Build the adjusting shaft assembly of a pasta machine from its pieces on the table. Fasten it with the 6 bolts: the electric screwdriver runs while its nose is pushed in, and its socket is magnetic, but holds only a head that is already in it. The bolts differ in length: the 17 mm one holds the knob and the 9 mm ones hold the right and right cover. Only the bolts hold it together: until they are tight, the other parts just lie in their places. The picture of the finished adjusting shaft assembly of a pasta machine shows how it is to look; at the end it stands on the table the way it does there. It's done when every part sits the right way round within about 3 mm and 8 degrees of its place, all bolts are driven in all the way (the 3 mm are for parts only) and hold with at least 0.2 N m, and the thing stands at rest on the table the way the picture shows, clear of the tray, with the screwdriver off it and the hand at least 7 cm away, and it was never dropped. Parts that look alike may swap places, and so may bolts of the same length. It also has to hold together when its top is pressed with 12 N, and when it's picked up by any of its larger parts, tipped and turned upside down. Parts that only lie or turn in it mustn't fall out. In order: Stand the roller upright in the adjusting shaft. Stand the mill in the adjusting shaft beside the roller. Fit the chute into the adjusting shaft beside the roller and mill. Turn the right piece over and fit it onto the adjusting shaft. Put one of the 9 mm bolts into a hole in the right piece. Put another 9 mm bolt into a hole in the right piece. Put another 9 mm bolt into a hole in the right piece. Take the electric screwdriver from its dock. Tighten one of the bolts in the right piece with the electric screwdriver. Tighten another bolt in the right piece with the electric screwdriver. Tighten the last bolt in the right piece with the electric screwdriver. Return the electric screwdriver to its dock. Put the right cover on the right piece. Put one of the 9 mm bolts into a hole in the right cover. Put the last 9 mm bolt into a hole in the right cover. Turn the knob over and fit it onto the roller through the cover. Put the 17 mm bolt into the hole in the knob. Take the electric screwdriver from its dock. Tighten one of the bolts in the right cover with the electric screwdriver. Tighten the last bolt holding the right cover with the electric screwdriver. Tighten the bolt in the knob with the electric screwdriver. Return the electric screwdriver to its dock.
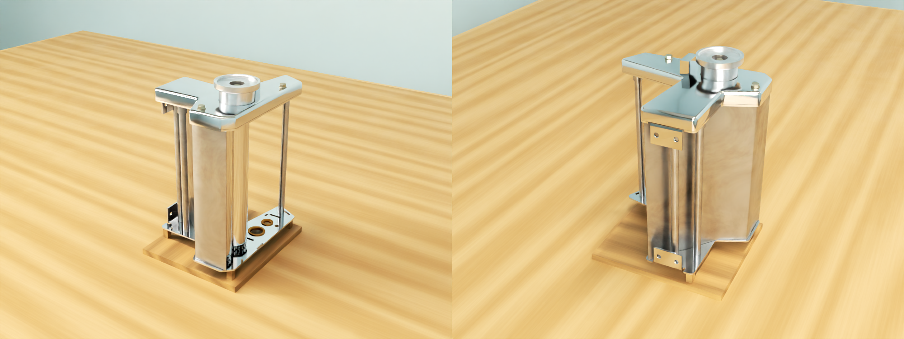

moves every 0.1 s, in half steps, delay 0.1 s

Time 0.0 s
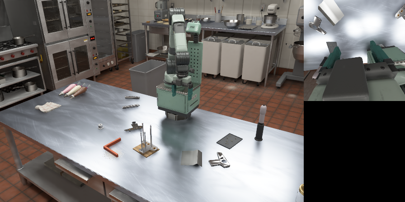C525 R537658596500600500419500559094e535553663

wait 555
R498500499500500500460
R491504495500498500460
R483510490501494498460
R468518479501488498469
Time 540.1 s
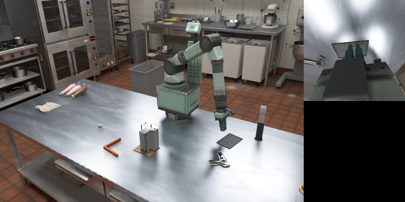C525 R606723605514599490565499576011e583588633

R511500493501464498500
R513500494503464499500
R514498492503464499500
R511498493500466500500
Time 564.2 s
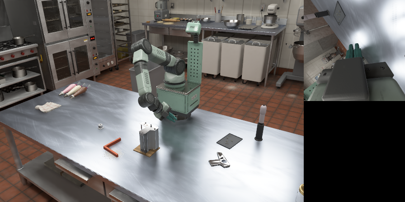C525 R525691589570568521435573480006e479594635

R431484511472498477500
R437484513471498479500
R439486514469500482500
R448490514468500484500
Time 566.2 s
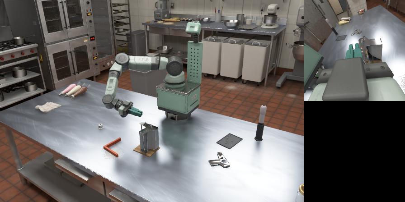C525 R476683595588518455452515413006e443630688

R498522492483506502500
R505526491
R508526493496500500500
R507520495
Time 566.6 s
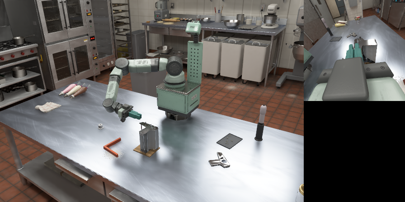C525 R476687593585512449449503414006e442638691

R506514497500500500500
hold
hold
hold
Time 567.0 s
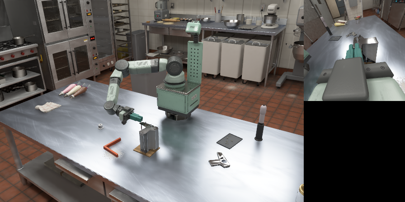C525 R477691592585511449449502414006e442641690

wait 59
R500502500498500499500
R500502500499500497500
R498502499498500496500
R498502499498500496500
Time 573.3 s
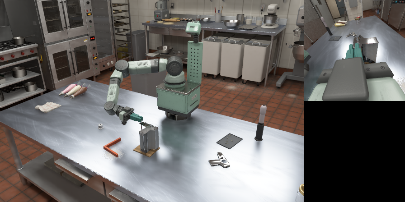C525 R477691592586510449449502414006e442642690

R500502500498500496500
R500502500
hold
hold
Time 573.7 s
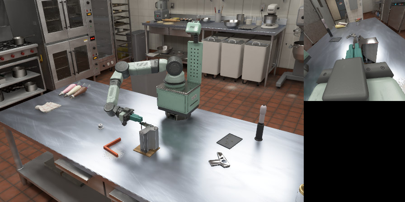C525 R477691592586507449449502414006e443644690

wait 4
R500504500
R499506502
R502508501
R500500500
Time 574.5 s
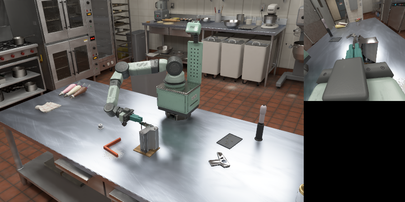C525 R477692592586507449449502414006e443645689

hold
hold
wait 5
R501500503
hold
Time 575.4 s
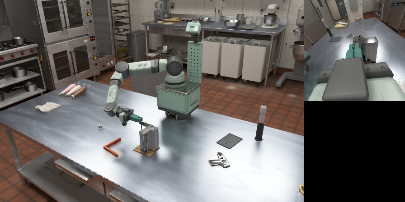C525 R477692592586507449449502414006e443644689

R499502502
R498502499
hold
hold
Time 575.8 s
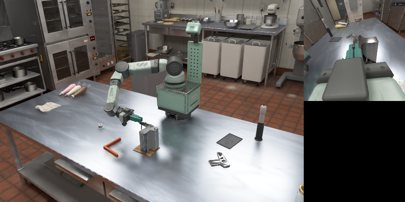C525 R477692592586507449449502414006e443645690

R501500498
hold
R503502499
hold
R502502501
hold
R501500503
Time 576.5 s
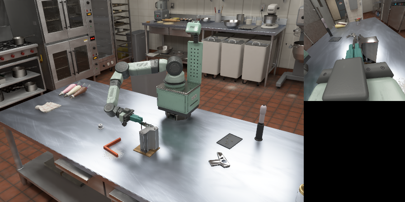C525 R477692592586508449449502414006e443645690

R499500502
R500502500
hold
hold
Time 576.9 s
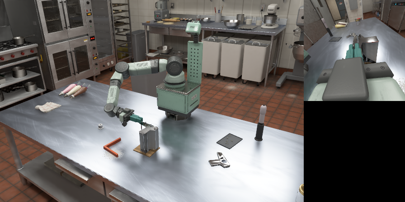C525 R477693592586507449449502414006e443645690

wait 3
Re501512505
R499502497
R499504497
R500506500
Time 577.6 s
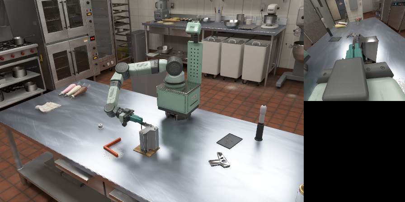C525 R477693592586507449449502414006e443646690

R500500500
hold
hold
hold
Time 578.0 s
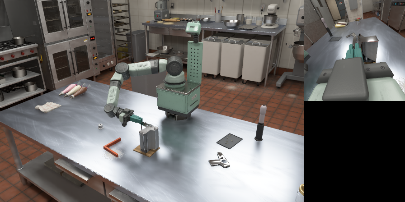C525 R477693592586508449449502414006e443647690

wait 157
R500498500500500500514
R502498501500500500504
hold
R499500502
